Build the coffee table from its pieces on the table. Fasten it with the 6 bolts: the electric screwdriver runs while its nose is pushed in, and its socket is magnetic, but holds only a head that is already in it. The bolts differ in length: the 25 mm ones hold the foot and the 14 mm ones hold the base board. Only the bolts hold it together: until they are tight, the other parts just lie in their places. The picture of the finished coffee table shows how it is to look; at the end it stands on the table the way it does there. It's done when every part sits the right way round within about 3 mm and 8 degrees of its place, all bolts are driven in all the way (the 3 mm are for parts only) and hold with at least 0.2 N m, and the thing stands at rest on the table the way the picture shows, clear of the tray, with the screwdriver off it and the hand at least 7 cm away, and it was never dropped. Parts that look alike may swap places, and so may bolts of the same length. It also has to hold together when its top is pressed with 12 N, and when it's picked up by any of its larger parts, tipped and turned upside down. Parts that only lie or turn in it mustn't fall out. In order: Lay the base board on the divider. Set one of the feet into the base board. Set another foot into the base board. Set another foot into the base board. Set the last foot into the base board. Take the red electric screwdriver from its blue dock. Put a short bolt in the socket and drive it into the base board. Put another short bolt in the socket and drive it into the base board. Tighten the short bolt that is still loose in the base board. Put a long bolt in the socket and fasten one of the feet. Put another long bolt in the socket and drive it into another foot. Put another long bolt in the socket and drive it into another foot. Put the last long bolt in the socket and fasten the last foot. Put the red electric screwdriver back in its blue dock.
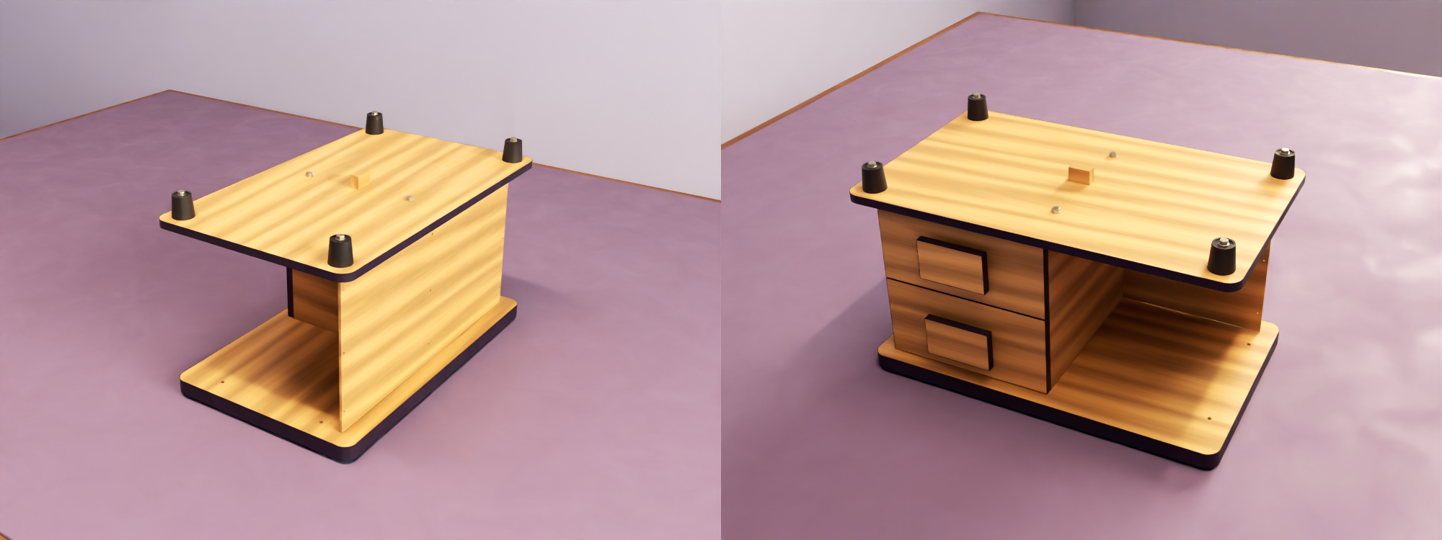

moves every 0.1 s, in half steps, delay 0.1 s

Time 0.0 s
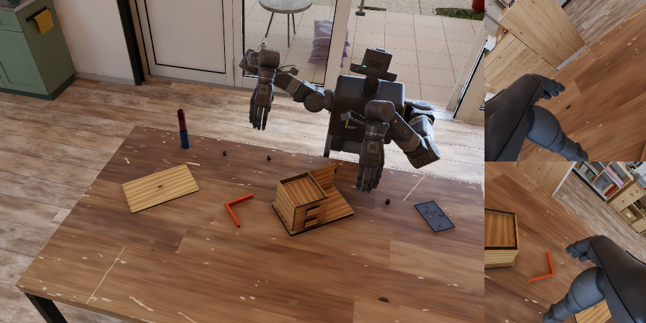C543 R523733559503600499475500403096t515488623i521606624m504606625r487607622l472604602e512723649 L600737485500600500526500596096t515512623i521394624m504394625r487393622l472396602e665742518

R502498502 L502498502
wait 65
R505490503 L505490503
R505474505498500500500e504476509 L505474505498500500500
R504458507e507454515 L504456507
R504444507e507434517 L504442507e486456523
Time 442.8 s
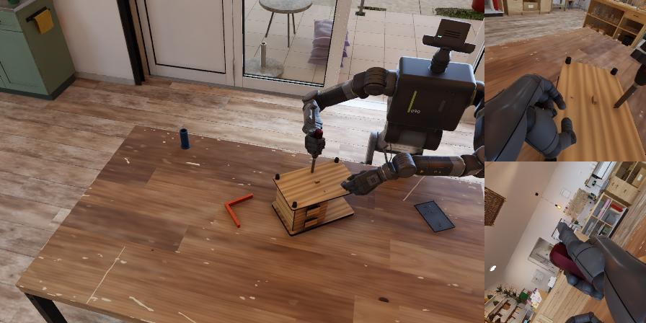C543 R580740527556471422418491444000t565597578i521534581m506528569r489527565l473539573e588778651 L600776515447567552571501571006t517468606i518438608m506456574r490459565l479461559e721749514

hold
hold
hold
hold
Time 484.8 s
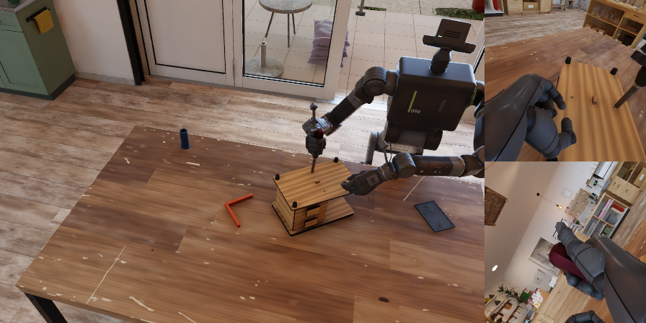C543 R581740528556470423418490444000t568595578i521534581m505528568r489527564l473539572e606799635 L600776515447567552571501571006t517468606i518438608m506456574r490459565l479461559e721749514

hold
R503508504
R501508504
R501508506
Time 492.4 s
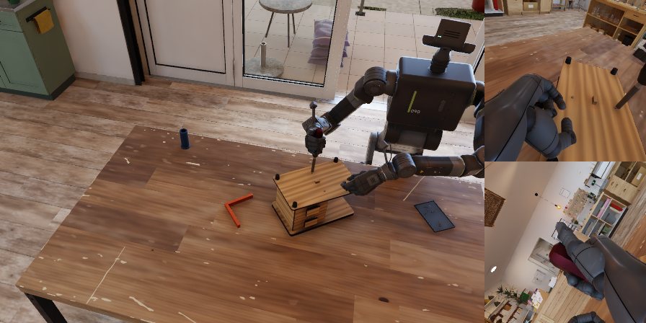C543 R580739527556470423418491444000t567595578i521534581m505528568r489527564l473538572e605798635 L600776515447567552571501571006t517468606i518438608m506456574r490459565l479461559e721749514

hold
hold
hold
hold
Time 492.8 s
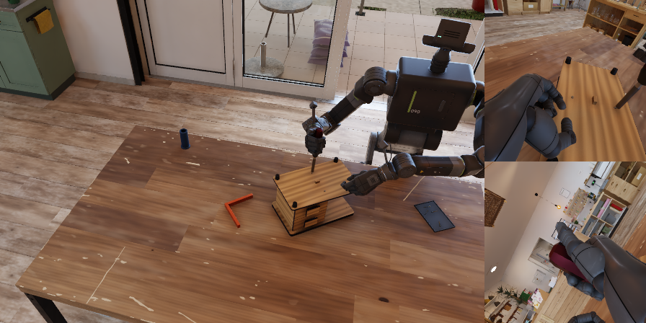C543 R580739527556470423418492444000t567595578i521534581m505528568r489527564l473538572e605798635 L600776515447567552571501571006t517468606i518438608m506456574r490459565l479461559e721749514

hold
hold
hold
hold
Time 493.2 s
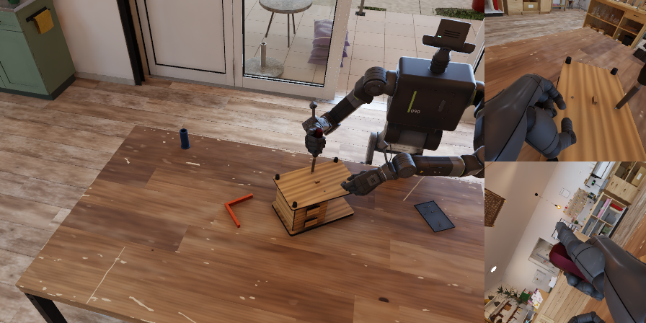C543 R580739527556470423418492444000t567595578i521534581m505528568r489527564l473538572e605798635 L600776515447567552571501571006t517468606i518438608m506456574r490459565l479461559e721749514

hold
hold
hold
hold
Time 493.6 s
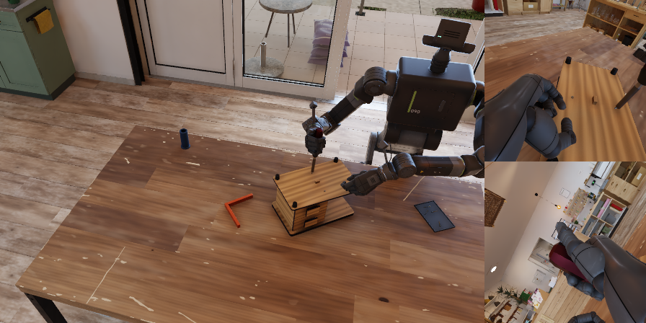C543 R580739527556470423418492444000t567595578i521534581m505528568r489527564l473538572e605798635 L600776515447567552571501571006t517468606i518438608m506456574r490459565l479461559e721749514

hold
hold
hold
hold
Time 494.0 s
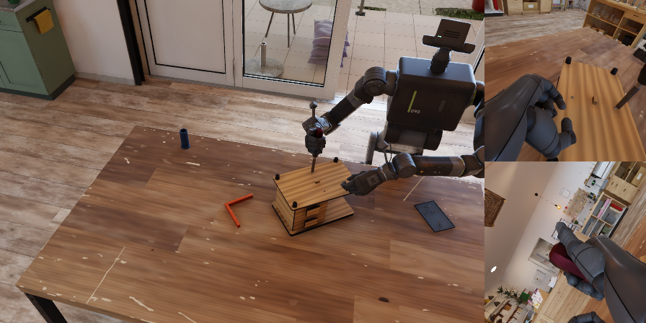C543 R580739527556470423418491444000t567595578i521534581m505528568r489527564l473538572e605798635 L600776515447567552571501571006t517468606i518438608m506456574r490459565l479461559e721749514

hold
hold
hold
hold
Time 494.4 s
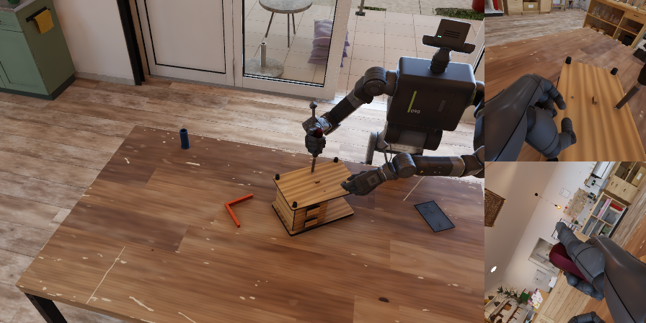C543 R580739527556470423418491444000t567595578i521534581m505528568r489527564l473538572e605798635 L600776515447567552571501571006t517468606i518438608m506456574r490459565l479461559e721749514

hold
R500496500
R500494500
R500492498
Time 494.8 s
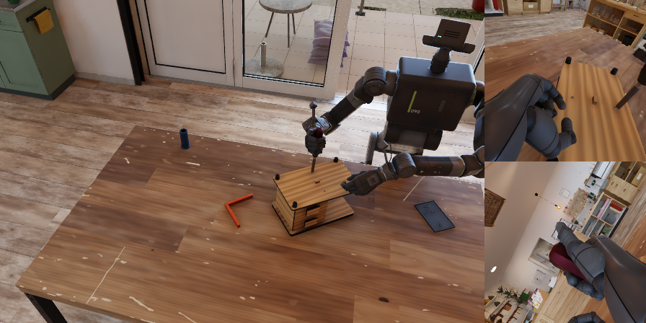C543 R580739527556470423418492444000t567595578i521534581m505528568r489527564l473538572e605798635 L600776515447567552571501571006t517468606i518438608m506456574r490459565l479461559e721749514

R502494498
hold
R502500500
R502502500
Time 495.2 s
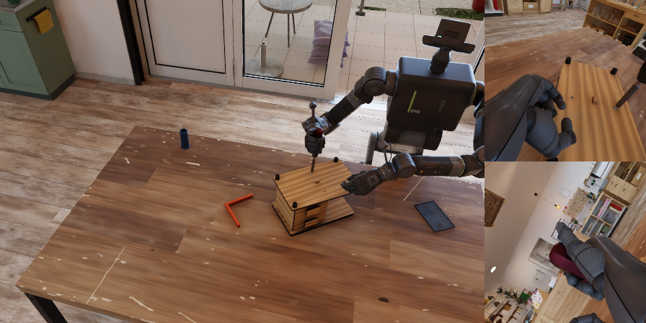C543 R579739527556470422418492444000t567595578i521534581m505528568r489527564l473538572e604798635 L600776515447567552571501571006t517468606i518438608m506456574r490459565l479461559e721749514

R502502500
R504502501
R502496502
hold
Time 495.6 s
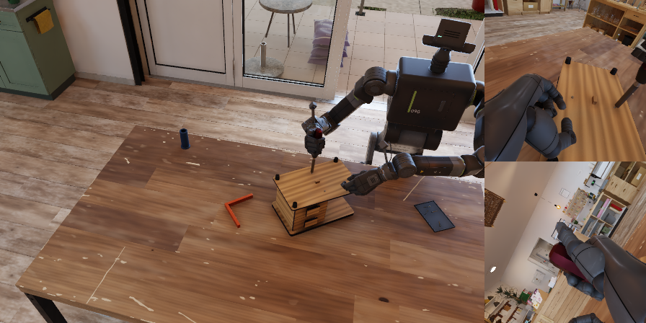C543 R579739527556470422418492444000t567595578i521534581m505528568r489527564l473538572e604798635 L600776515447567552571501571006t517468606i518438608m506456574r490459565l479461559e721749514

hold
R502496502
hold
hold
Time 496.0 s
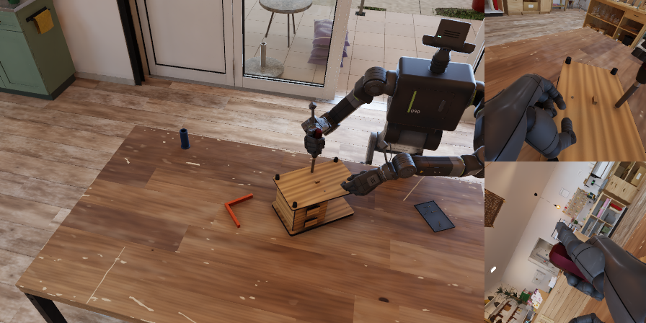C543 R579739527555470423417492444000t567595578i521534581m505528568r489527564l473538572e604798635 L599776515447567552571501571006t517468606i518438608m506456574r490459565l479461559e721749514

hold
hold
hold
hold
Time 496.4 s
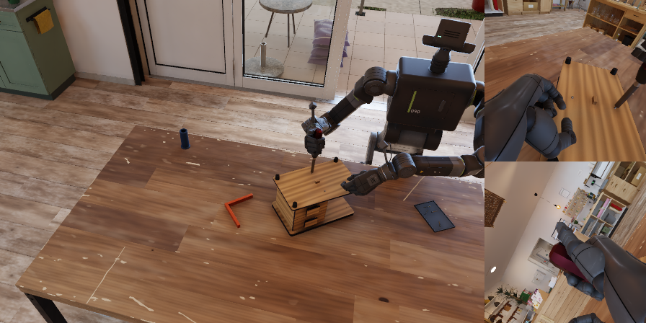C543 R579739527556470423418492444000t567595578i521534581m505528568r489527564l473538572e604798635 L600776515447567552571501571006t517468606i518438608m506456574r490459565l479461559e721749514

hold
hold
hold
hold
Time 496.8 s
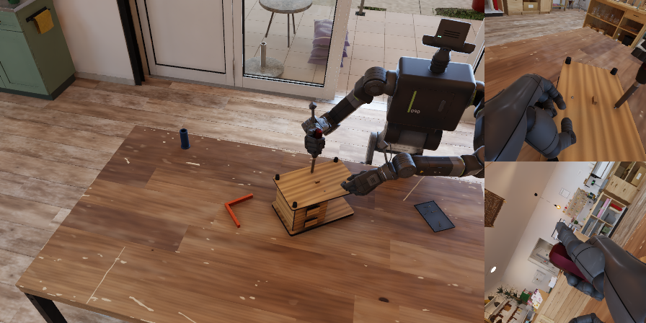C543 R579739527556470423418492444000t567595578i521534581m505528568r489527564l473538572e604798635 L600776515447567552571501571006t517468606i518438608m506456574r490459565l479461559e721749514

hold
hold
hold
hold
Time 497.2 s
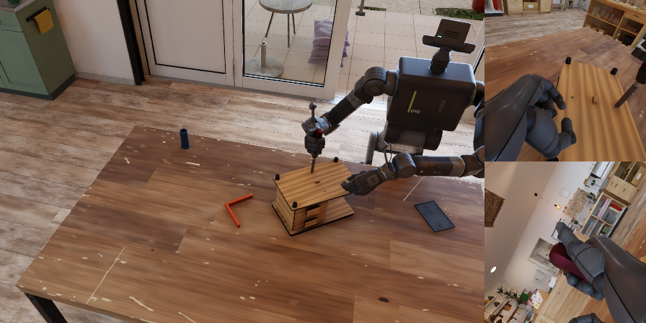C543 R579739527556470423418492444000t567595578i521534581m505528568r489527564l473538572e604798635 L600776515447567552571501571006t517468606i518438608m506456574r490459565l479461559e721749514

hold
hold
hold
hold
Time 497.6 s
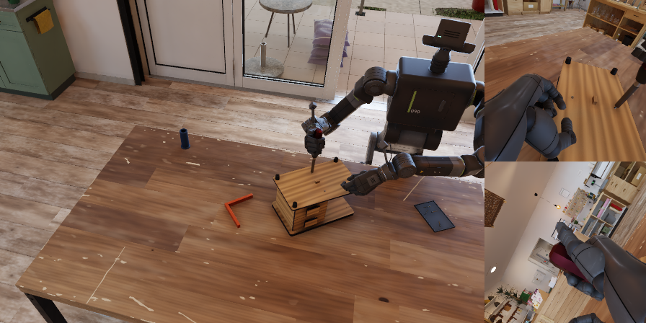C543 R579739527556470423418492444000t567595578i521534581m505528568r489527564l473538572e604798635 L600776515447567552571501571006t517468606i518438608m506456574r490459565l479461559e721749514

hold
hold
hold
hold
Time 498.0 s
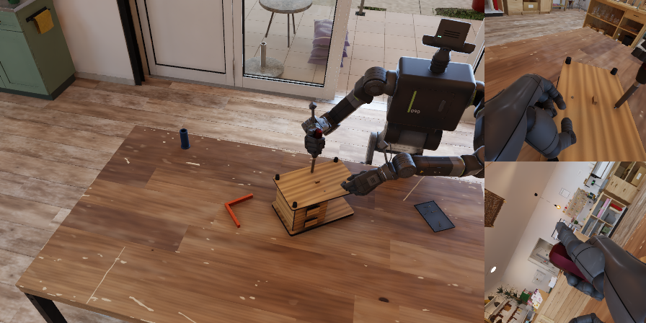C543 R579739527556470423418492444000t567595578i521534581m505528568r489527564l473538572e604798635 L600776515447567552571501571006t517468606i518438608m506456574r490459565l479461559e721749514

hold
R505500503
R505504503
R503510504
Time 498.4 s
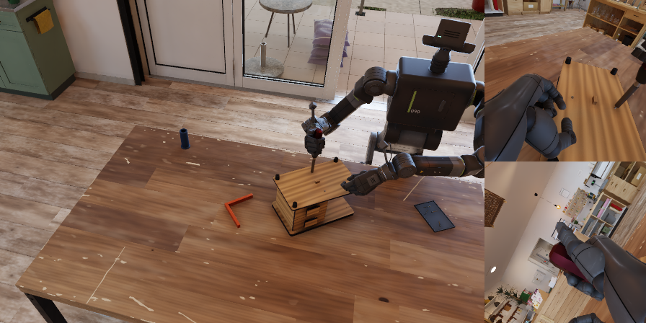C543 R579739527556470423418491444000t567595578i521534581m505528568r489527564l473538572e605798635 L600776515447567552571501571006t517468606i518438608m506456574r490459565l479461559e721749514

hold
hold
R500506502
hold
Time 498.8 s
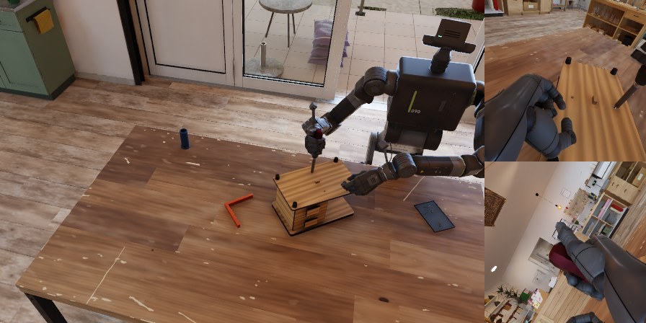C543 R580740527556470423418491444000t567595578i521534581m505528568r489527564l473538572e605799635 L600776515447567552571501571006t517468606i518438608m506456574r490459565l479461559e721749514

hold
hold
hold
R500506500
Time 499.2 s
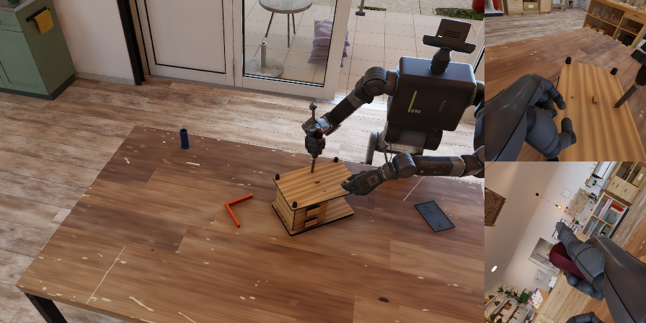C543 R580740527556470423418491444000t567595578i521534581m505528568r489527564l473538572e606799635 L600776515447567552571501571006t517468606i518438608m506456574r490459565l479461559e721749514

hold
hold
hold
hold
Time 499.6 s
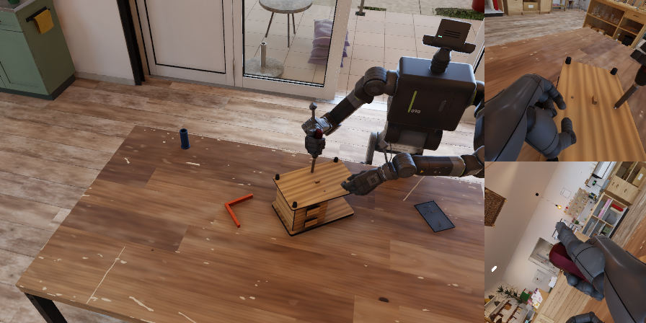C543 R580740527556470423418491444000t567595578i521534581m505528568r489527564l473538572e606799635 L600776515447567552571501571006t517468606i518438608m506456574r490459565l479461559e721749514

hold
hold
hold
hold
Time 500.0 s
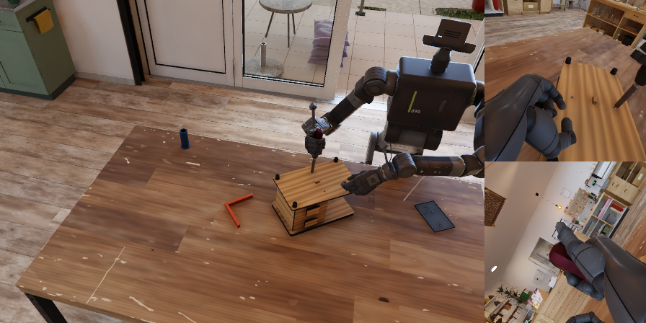C543 R580740527556470423418491444000t567595578i521534581m505528568r489527564l473538572e606799635 L600776515447567552571501571006t517468606i518438608m506456574r490459565l479461559e721749514

hold
hold
hold
hold
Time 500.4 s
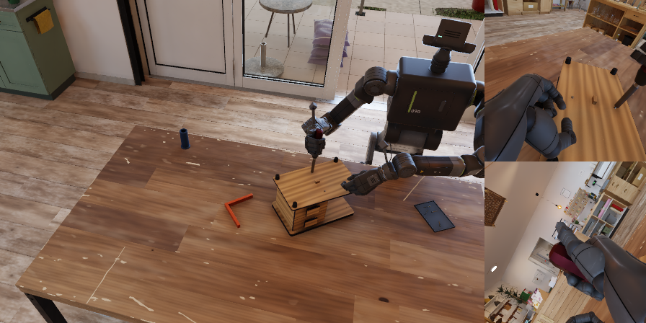C543 R580740527556470423418491444000t567595578i521534581m505528568r489527564l473538572e606799635 L600776515447567552571501571006t517468606i518438608m506456574r490459565l479461559e721749514

hold
hold
hold
hold
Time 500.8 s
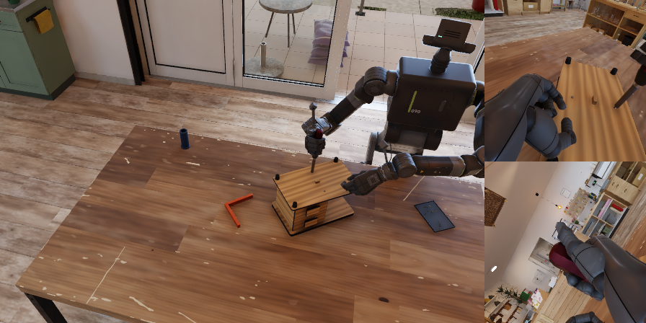C543 R580740527556470423418491444000t567595578i521534581m505528568r489527564l473538572e606799635 L600776515447567552571501571006t517468606i518438608m506456574r490459565l479461559e721749514

hold
hold
hold
hold
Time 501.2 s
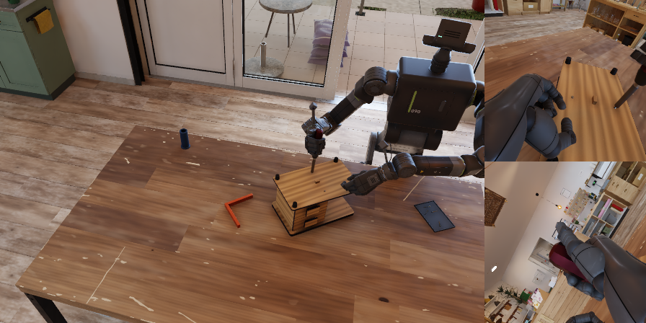C543 R580740527556470423418491444000t567595578i521534581m505528568r489527564l473538572e606799635 L600776515447567552571501571006t517468606i518438608m506456574r490459565l479461559e721749514

hold
hold
hold
hold
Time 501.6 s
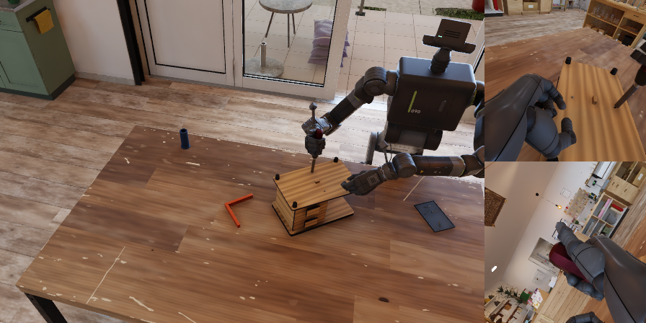C543 R580740527556470423418491444000t567595578i521534581m505528568r489527564l473538572e606799635 L600776515447567552571501571006t517468606i518438608m506456574r490459565l479461559e721749514

hold
hold
hold
hold
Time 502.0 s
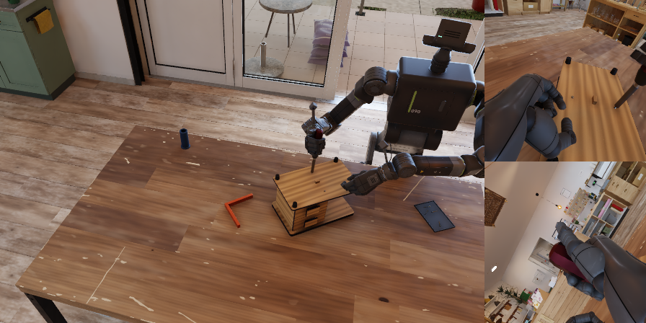C543 R580740527556470423418491444000t567595578i521534581m505528568r489527564l473538572e606799635 L600776515447567552571501571006t517468606i518438608m506456574r490459565l479461559e721749514

hold
hold
hold
hold
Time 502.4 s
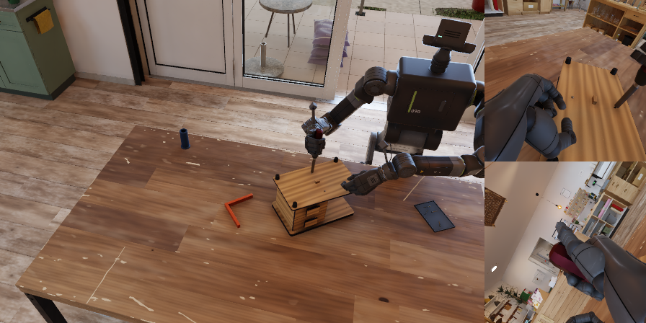C543 R580740527556470423418491444000t567595578i521534581m505528568r489527564l473538572e606799635 L600776515447567552571501571006t517468606i518438608m506456574r490459565l479461559e721749514

hold
hold
hold
hold
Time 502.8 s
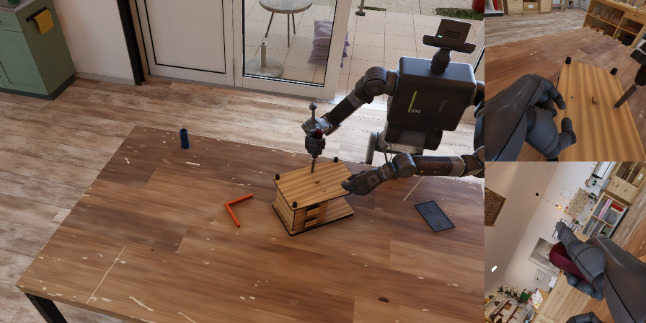C543 R580740527556470423418491444000t567595578i521534581m505528568r489527564l473538572e606799635 L600776515447567552571501571006t517468606i518438608m506456574r490459565l479461559e721749514

hold
hold
hold
hold
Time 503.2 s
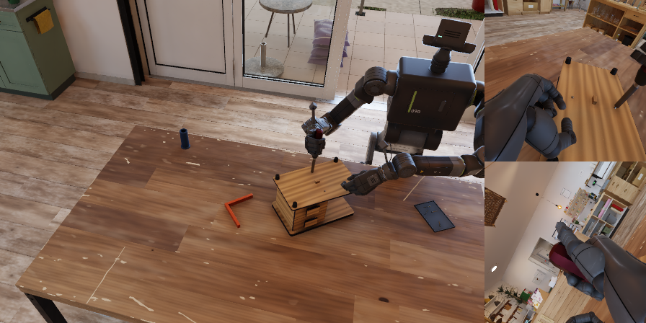C543 R580740527556470423418491444000t567595578i521534581m505528568r489527564l473538572e606799635 L600776515447567552571501571006t517468606i518438608m506456574r490459565l479461559e721749514

hold
hold
hold
hold
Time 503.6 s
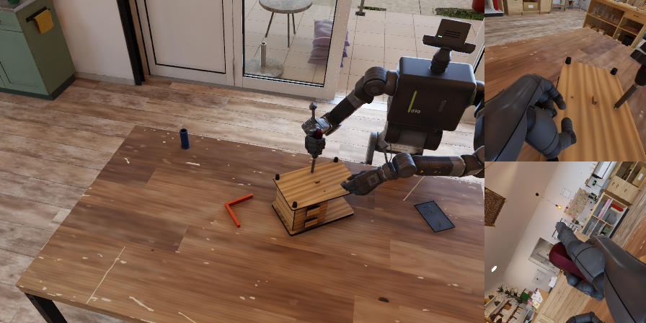C543 R580740527556470423418491444000t567595578i521534581m505528568r489527564l473538572e606799635 L600776515447567552571501571006t517468606i518438608m506456574r490459565l479461559e721749514

hold
hold
hold
hold
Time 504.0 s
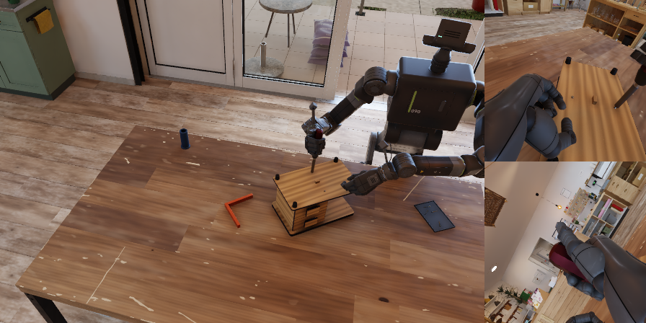C543 R580740527556470423418491444000t567595578i521534581m505528568r489527564l473538572e606799635 L600776515447567552571501571006t517468606i518438608m506456574r490459565l479461559e721749514

hold
hold
hold
hold
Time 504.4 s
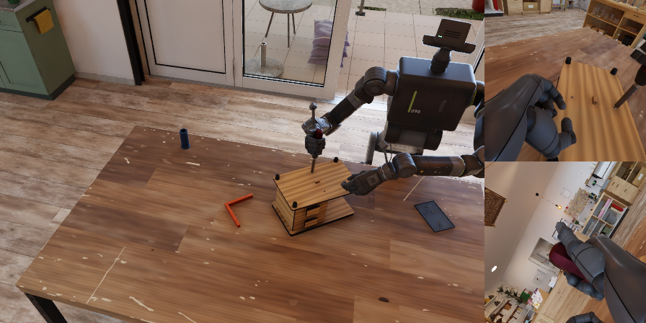C543 R580740527556470423418491444000t567595578i521534581m505528568r489527564l473538572e606799635 L600776515447567552571501571006t517468606i518438608m506456574r490459565l479461559e721749514

hold
hold
hold
hold
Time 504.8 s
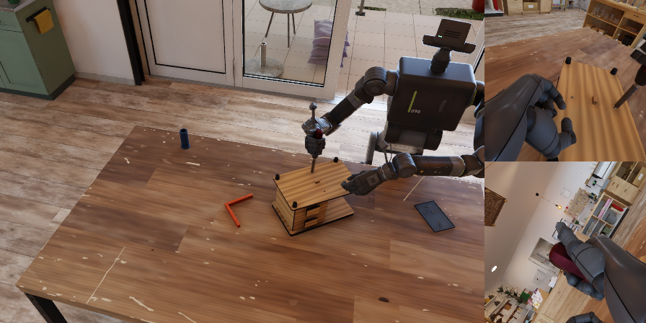C543 R580740527556470423418491444000t567595578i521534581m505528568r489527564l473538572e606799635 L600776515447567552571501571006t517468606i518438608m506456574r490459565l479461559e721749514

hold
hold
hold
hold
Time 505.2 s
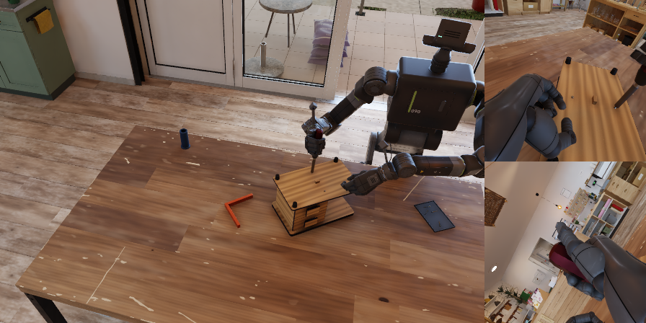C543 R580740527556470423418491444000t567595578i521534581m505528568r489527564l473538572e606799635 L600776515447567552571501571006t517468606i518438608m506456574r490459565l479461559e721749514

hold
hold
hold
hold
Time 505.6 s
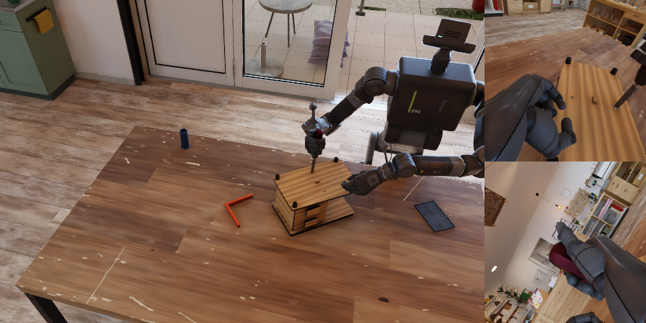C543 R580740527556470423418491444000t567595578i521534581m505528568r489527564l473538572e606799635 L600776515447567552571501571006t517468606i518438608m506456574r490459565l479461559e721749514

hold
hold
hold
hold
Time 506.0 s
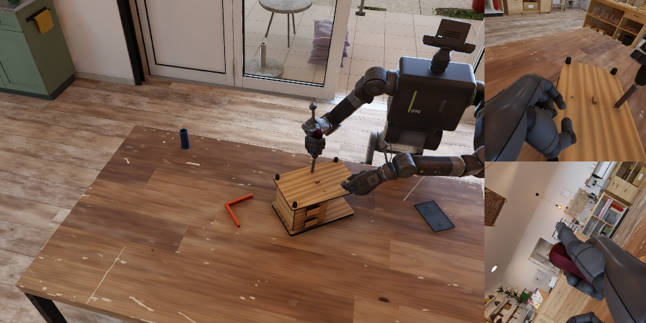C543 R580740527556470423418491444000t567595578i521534581m505528568r489527564l473538572e606799635 L600776515447567552571501571006t517468606i518438608m506456574r490459565l479461559e721749514

hold
hold
hold
hold
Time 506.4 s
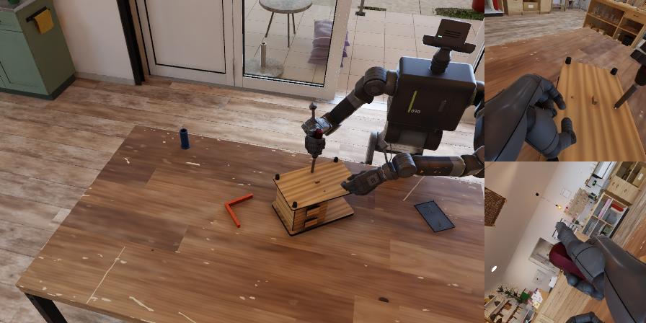C543 R580740527556470423418491444000t567595578i521534581m505528568r489527564l473538572e606799635 L600776515447567552571501571006t517468606i518438608m506456574r490459565l479461559e721749514

R502506502
hold
hold
R500506502
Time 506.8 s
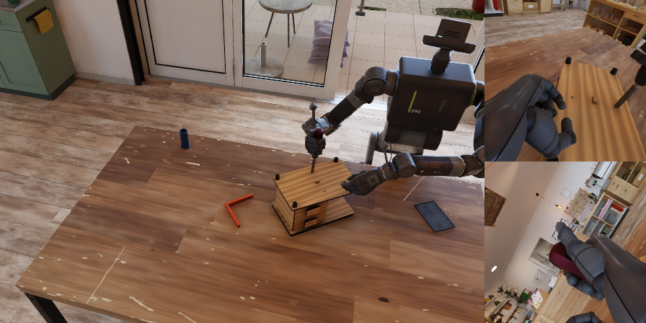C543 R580740527556470423418490444000t567595578i521534581m505528568r489527564l473538572e606799635 L600776515447567552571501571006t517468606i518438608m506456574r490459565l479461559e721749514

hold
R498506502
hold
hold
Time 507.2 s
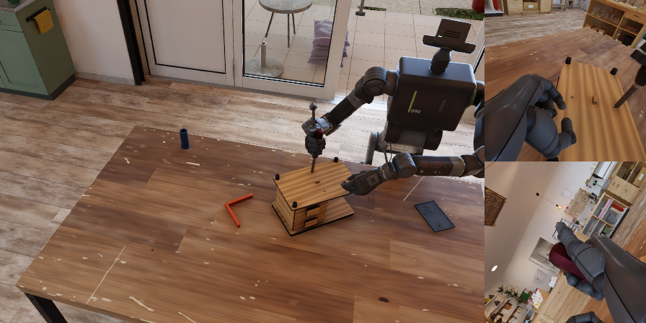C543 R580740527556470423418490444000t567595578i521534581m505528568r489527564l473538572e606799635 L600776515447567552571501571006t517468606i518438608m506456574r490459565l479461559e721749514

hold
R498506500
hold
hold
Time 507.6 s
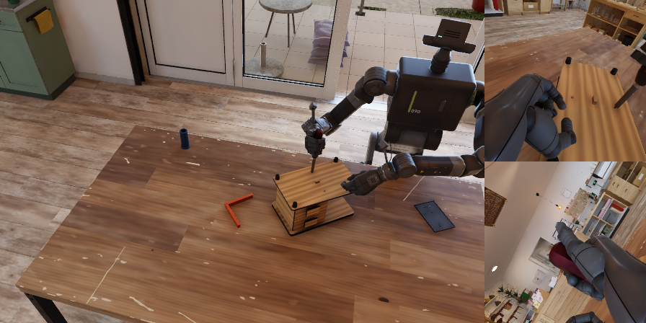C543 R580740527556470423418491444000t567595578i521534581m505528568r489527564l473538572e606799635 L600776515447567552571501571006t517468606i518438608m506456574r490459565l479461559e721749514

R500506500
hold
R502504500
hold
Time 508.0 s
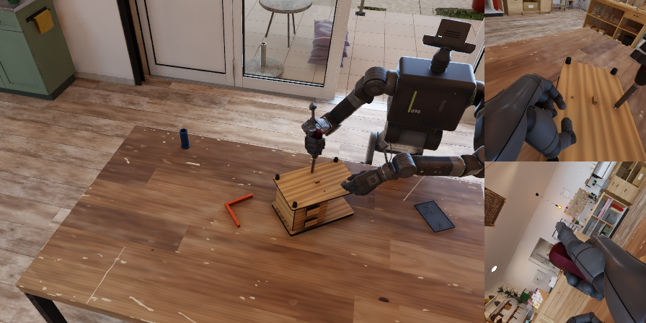C543 R579740527556470423418491444000t567595578i521534581m505528568r489527564l473538572e605799635 L600776515447567552571501571006t517468606i518438608m506456574r490459565l479461559e721749514

R502506500
hold
R502506502
hold
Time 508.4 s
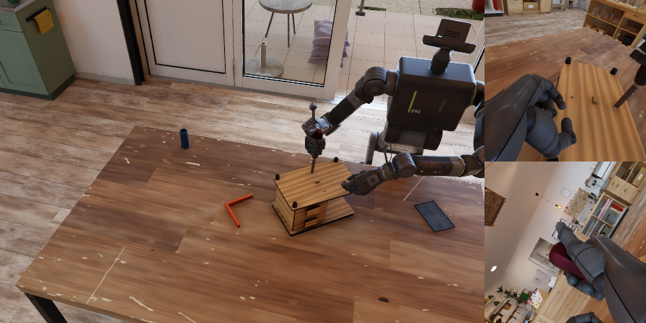C543 R580740527556470423418491444000t567595578i521534581m505528568r489527564l473538572e605798635 L600776515447567552571501571006t517468606i518438608m506456574r490459565l479461559e721749514

R502504502
hold
R503506504
R501506504
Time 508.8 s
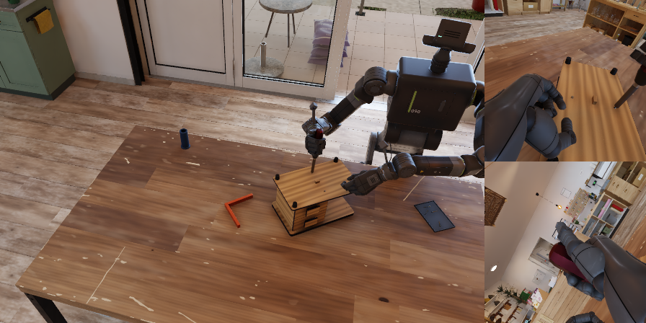C543 R580740527556470423418490444000t567595578i521534581m505528568r489527564l473538572e606799635 L600776515447567552571501571006t517468606i518438608m506456574r490459565l479461559e721749514

hold
hold
R498506502
hold
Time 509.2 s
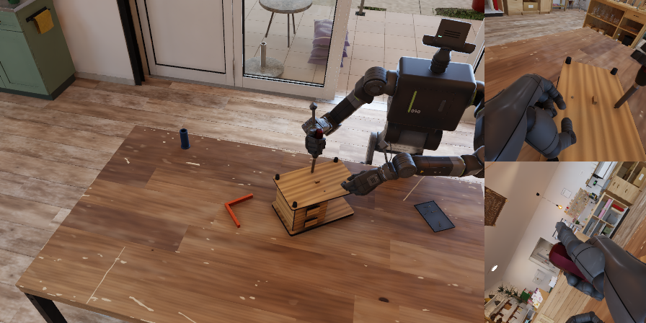C543 R580740527556470423418490444000t567595578i521534581m505528568r489527564l473538572e606799635 L600776515447567552571501571006t517468606i518438608m506456574r490459565l479461559e721749514

R498506502
hold
R498506500
R500506500
